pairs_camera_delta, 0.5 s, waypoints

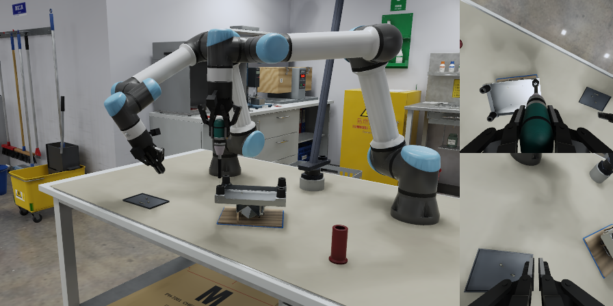R -255 50 1454, 43 78 46, 83 -14 -54, 7. L -32 -68 1239, -1 97 22, -97 -7 25, 35. Camera 503, 0 -98 -22

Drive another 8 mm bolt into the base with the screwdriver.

R: position x=-39 y=+52 z=+27 rotation rx=-17.1 ry=-28.5 rz=+6.8 grip=+2 | L: position x=+0 y=-1 z=+0 grip=-10
